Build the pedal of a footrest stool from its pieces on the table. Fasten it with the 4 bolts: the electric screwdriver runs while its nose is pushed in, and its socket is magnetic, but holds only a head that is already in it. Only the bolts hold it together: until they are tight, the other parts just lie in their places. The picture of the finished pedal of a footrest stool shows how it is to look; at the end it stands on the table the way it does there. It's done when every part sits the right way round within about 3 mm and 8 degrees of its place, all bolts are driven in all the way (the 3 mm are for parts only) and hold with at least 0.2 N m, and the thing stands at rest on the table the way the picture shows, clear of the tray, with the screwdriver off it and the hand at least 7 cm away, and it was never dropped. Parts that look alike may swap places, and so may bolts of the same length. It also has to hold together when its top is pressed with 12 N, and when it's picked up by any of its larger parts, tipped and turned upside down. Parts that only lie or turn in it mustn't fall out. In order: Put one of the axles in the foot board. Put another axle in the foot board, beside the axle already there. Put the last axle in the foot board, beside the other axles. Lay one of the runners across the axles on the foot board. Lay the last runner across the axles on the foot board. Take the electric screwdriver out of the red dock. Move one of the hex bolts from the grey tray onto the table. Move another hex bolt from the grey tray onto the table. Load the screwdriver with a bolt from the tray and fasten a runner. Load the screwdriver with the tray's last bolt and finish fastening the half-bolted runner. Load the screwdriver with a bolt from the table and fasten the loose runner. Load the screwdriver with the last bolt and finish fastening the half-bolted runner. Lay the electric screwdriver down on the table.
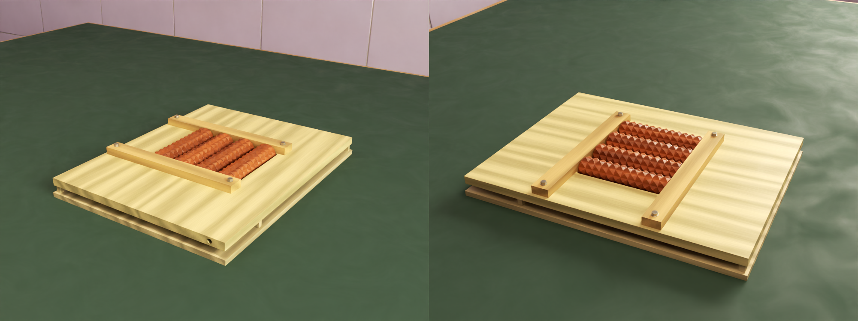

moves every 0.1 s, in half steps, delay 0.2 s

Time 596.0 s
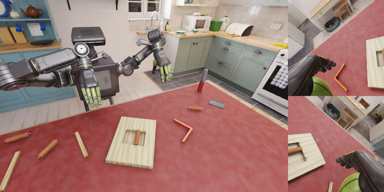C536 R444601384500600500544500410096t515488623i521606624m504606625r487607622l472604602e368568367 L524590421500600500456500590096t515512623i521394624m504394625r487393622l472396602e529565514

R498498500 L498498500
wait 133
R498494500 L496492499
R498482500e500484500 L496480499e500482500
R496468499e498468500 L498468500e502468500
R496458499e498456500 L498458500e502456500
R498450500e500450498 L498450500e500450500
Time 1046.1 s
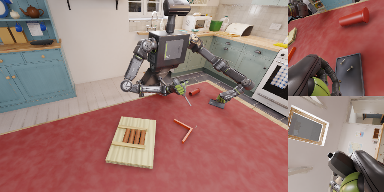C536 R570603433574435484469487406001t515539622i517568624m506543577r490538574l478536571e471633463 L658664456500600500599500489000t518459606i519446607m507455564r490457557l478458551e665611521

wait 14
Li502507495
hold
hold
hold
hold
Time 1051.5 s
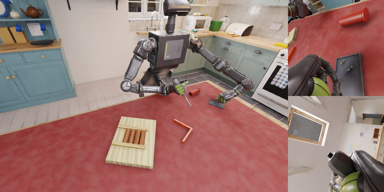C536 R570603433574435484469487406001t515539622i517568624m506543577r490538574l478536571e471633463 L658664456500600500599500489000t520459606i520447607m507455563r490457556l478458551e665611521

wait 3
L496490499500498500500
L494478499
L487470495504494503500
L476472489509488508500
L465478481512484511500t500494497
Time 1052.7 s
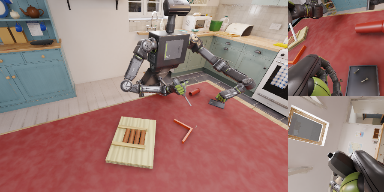C536 R570603433574435484469487406001t515539622i517568624m506543577r490538574l478536571e471633463 L650658452491599509600508503000t520459606i520447607m507455563r490457556l478458551e663611517

L451496472517474516500
L450498474519474516500
L450498474519474516500
L450496474517474516500
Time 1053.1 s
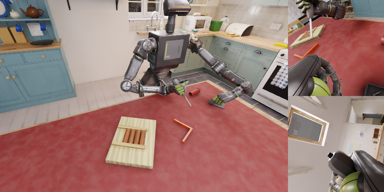C536 R570603432574435484469487406001t515539622i517568624m506543577r490538574l478536571e471633463 L639657446477595519595519524000t520459606i520447607m507455563r490457556l478458551e658613511

L450494474518476514500
L450496476518476514500e484510491
L448498473517474516500
L450500476517474516500
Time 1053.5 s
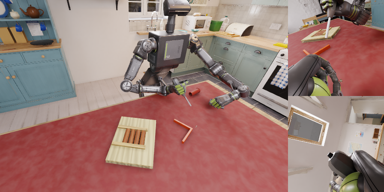C536 R570603433574435484469487406001t515539622i517568624m506543577r490538574l478536571e471633463 L627657440461588527586524545000t520459606i520447607m507455563r490457556l478458551e652616507

L450498476517474516500
L450498476517474516500
L448498473517474516500
L450500474517474516500
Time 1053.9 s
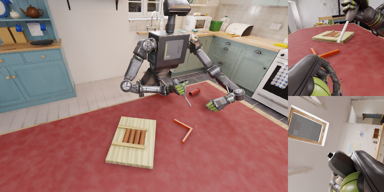C536 R570603432574435484469487406001t515539622i517568624m506543577r490538574l478536571e471633463 L615656434446578530572526564000t520459606i520447607m507455563r490457556l478458551e648619506

L450500476517474516500
L450498476517474516500
L448498475517474516500t499494497
L449498478517474516500e482518507
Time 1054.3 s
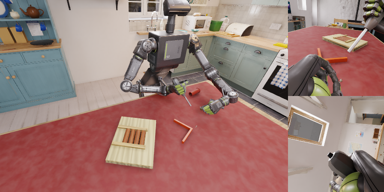C536 R570603432574435484469487406001t515539622i517568624m506543577r490538574l478536571e471633463 L604656428431567528555523580000t520459606i520447607m507455563r490457556l478458551e643624506

L451494482516476513500
L458490488512482511500
L464486495509488508500
L474484499505492505500
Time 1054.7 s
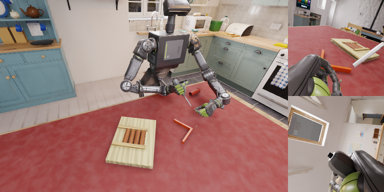C536 R570603432574435484469487406001t515539622i517568624m506543577r490538574l478536571e471633463 L593656423420556523538518591000t519459606i520447607m507455563r490457556l478458551e639628508

L483484503
L491488504500498500500
Li501508494
hold
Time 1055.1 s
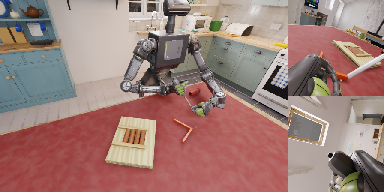C536 R570603432574435484469487406001t515539622i517568624m506543577r490538574l478536571e471633463 L586653421416550519530514594000t519459606i520447607m507455563r490457556l478458551e637630509

hold
hold
hold
hold
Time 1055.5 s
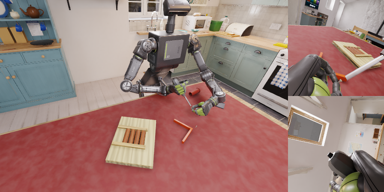C536 R570603432574435484469487406001t515539622i517568624m506543577r490538574l478536571e471633463 L585652421416550519529514595000t519459606i519447607m507455563r490457556l478458551e637630510

hold
hold
hold
Lt500494498
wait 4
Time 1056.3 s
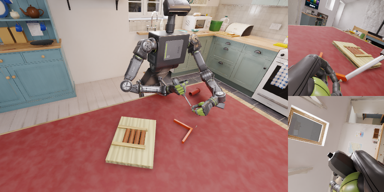C536 R570603432574435484469487406001t515539622i517568624m506543577r490538574l478536571e471633463 L585652421416550519529514595000t519459606i519447607m507455563r490457556l478458551e637630510

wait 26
Lt499494497
hold
L499496504t500493496i502509493
L501492506t501488493i503513489
L502488509t501487493i503514489
L501486506t501486492
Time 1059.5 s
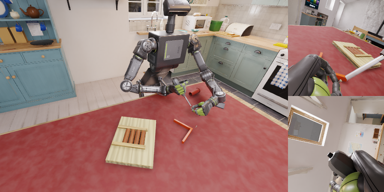C536 R570603432574435484469487406001t515539622i517568624m506543577r490538574l478536571e471633463 L585652422416550519529514595000t518459606i519447607m507455563r490457556l478458551e637630510

L499488504
L497492504i503515488
L495494503
L497494505
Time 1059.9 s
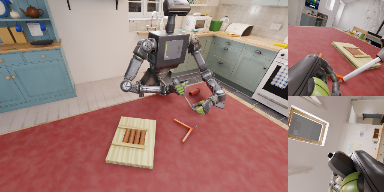C536 R570603432574435484469487406001t515539622i517568624m506543577r490538574l478536571e471633463 L585650422416550519529514595000t518459606i519446607m507455563r490457556l478458551e638630511

L497496505
L497498505
L495498503
hold
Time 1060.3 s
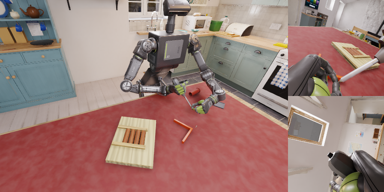C536 R570603432574435484469487406001t515539622i517568624m506543577r490538574l478536571e471633463 L585649423416550519529514595000t518459606i519446607m507455563r490457556l478458551e639630511

L498498500
L500496498
hold
L502494500
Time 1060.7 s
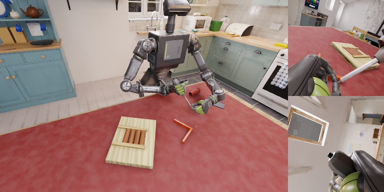C536 R570603432574435484469487406001t515540622i517568624m506543577r490538574l478536571e471633463 L584649423416550519529514595000t518459606i519446607m507455563r490457556l478458551e638631511

L504494503
L503494505
L503496505
L499498504
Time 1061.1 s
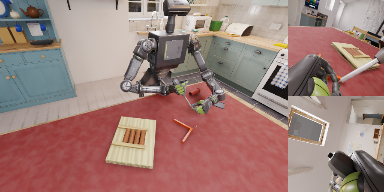C536 R570603432574435485469487406001t515540622i517568624m506543577r490538574l478536571e471633463 L584649423416550519529514595000t518459606i519446608m507455563r490457556l478458551e638630511

hold
L497500504
hold
L498498502
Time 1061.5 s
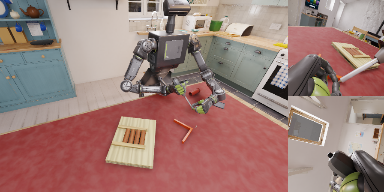C536 R570603432574435484469487406001t515540622i517568624m506543577r490538574l478536571e472633463 L585649423416550519529514595000t518459606i519446608m507455563r490457556l478458551e639630511

L498496500
hold
L500494502
L499494504
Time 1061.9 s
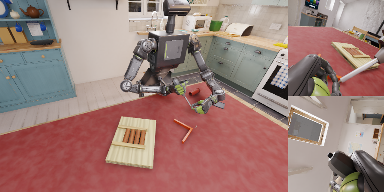C536 R570603432574435484469487406001t515540622i517568624m506543577r490538574l478536571e471633463 L584649423416550519529514595000t518459606i519446608m507455563r490457556l478458551e638631511

L497492505
L493490507
L488490508
L484488509t503487493
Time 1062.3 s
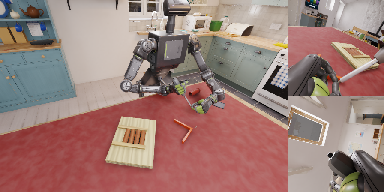C536 R570602433574435484469487406001t515540622i517568624m506543577r490538574l478536571e471633463 L584648423416551518529514595000t517459606i519446608m507455563r490457556l478458551e639631511

L482486509
L486490507
Lt504489494i503514488
L491494504t504490495i502513490
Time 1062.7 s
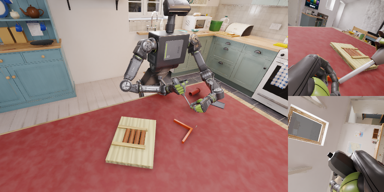C536 R570602433575436484469487406000t516540622i517568624m506543577r490538574l478536571e471633463 L582647424416551518529514595000t516458606i519446608m507455563r490457556l478458551e639631512

Lt505494497i502510492m500500501
L493492503t504497499i501507494m500500502r500500501l500501501
L495492503t504499500i500504497m500501504r500501503l501501502
L500494502m500501504r500501504l501501503
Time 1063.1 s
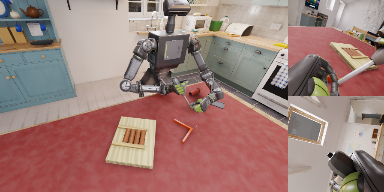C536 R570602433575436484469488406000t516540622i517568624m506543577r490538574l478536571e471632464 L582647424416550518529514595000t515458606i519447607m507455563r490457556l478458551e638631512

L506498501m500501504l501501503
L506500499r500501503
L506500501t504498499m500500502l500501502
hold
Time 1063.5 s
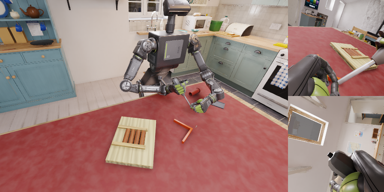C536 R570602433575436484469488406000t516540622i517568624m506543577r490538574l478536571e471633463 L583648424416550519529514595000t515459606i519446607m507457568r490458560l479460555e638631512

L502496502
hold
hold
Lt504497499m500500501
hold
